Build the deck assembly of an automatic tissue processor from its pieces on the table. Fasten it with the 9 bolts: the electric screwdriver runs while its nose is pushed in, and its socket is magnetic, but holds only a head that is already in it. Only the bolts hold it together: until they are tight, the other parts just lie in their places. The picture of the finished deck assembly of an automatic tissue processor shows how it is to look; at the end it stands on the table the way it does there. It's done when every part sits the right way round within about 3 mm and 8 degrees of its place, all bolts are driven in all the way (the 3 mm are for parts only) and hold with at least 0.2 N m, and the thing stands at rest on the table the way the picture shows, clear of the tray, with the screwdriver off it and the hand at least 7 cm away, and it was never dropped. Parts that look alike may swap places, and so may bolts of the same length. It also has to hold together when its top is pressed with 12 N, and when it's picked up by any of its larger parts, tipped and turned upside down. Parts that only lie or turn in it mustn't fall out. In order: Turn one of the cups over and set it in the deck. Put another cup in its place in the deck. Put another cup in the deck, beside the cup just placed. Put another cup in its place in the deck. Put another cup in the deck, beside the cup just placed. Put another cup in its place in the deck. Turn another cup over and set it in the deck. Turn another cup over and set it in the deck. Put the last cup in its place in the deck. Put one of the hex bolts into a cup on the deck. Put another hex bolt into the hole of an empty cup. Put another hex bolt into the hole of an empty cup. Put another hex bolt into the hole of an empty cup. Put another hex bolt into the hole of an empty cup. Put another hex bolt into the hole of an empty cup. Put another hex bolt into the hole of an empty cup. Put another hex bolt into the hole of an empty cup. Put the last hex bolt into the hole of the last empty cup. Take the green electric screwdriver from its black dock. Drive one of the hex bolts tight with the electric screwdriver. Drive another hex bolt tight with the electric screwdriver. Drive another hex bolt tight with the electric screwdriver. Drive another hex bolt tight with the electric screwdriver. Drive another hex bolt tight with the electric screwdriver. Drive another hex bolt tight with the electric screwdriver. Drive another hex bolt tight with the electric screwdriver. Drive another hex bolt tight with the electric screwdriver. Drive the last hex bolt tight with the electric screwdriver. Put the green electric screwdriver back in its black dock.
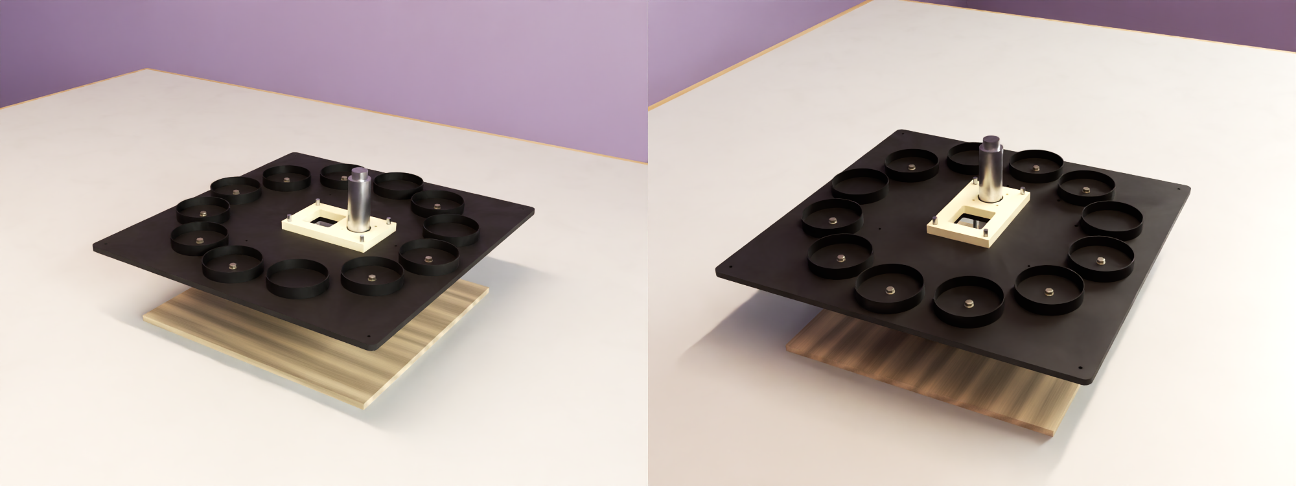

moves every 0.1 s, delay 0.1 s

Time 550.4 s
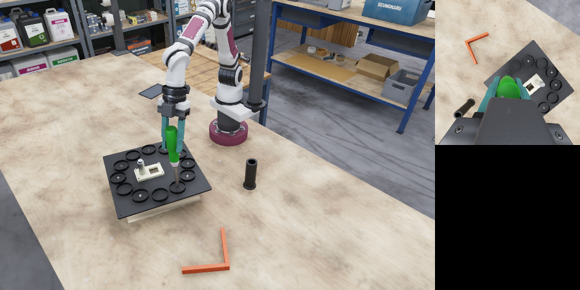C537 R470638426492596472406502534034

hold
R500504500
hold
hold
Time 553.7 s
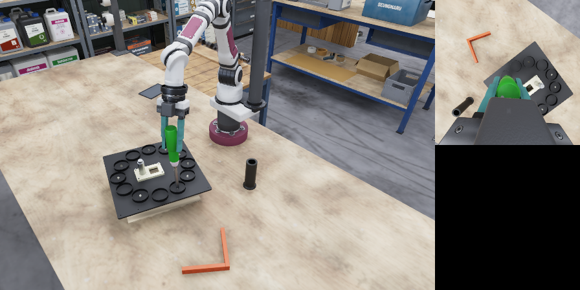C537 R470637426493596471405502530034

R501497500500499500500
hold
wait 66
R500498500
R499495500
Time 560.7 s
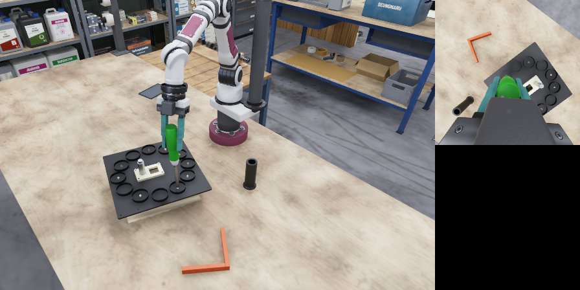C537 R470637426494596471404502529034

R498492499
R494489498500501500500
R486488496
R476488493500502501500
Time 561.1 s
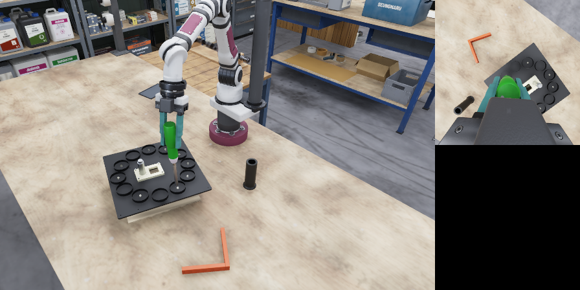C537 R469634425494596472405502530034

R466492489500503501500
R460497487499503501500
R458500487499503501500
R462503488499503501500
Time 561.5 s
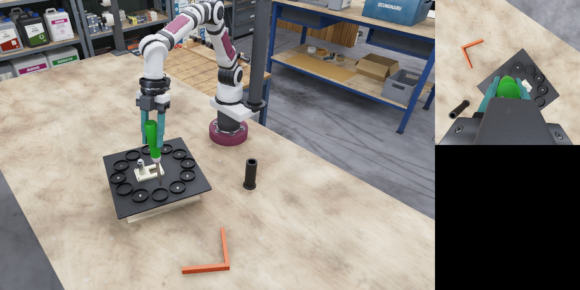C537 R456631421493596472406502533034

R471508491
R482509495499502501500
R491507497
R497505499
